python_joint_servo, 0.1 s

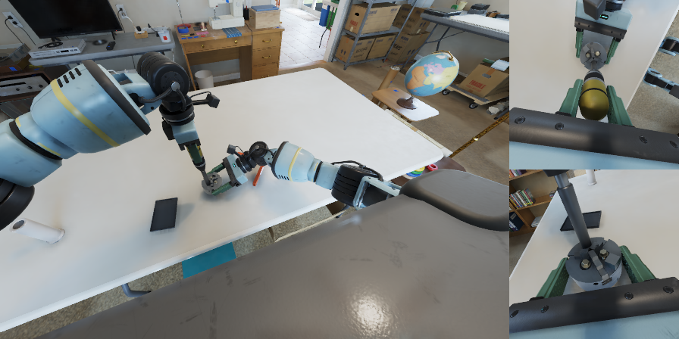R joints 70 22 -64 64 -58 54 -88, 538 5 44, -4 93 -38, 100 5 0, 75. L joints 109 12 -81 79 -96 97 -20, 532 20 219, 0 -1 -100, -100 -4 0, 35. Torso joints 435. Base. Head -20 53. Camera 167 -25 577, 57 -21 -80, -34 -94 0
right.servo_j([1.227, 0.378, -1.124, 1.122, -1.008, 0.939, -1.535])
right.gripper.move(0.075)
left.servo_j([1.907, 0.204, -1.410, 1.385, -1.667, 1.693, -0.356])
left.gripper.move(0.035)
torso.move(0.435)
base.move(0.000, 0.000, 0.000)
head.move(-0.349, 0.926)

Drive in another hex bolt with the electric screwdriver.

right.servo_j([1.228, 0.377, -1.122, 1.121, -1.007, 0.942, -1.538])
right.gripper.move(0.065)
left.servo_j([1.901, 0.211, -1.412, 1.394, -1.673, 1.683, -0.355])
left.gripper.move(0.001)
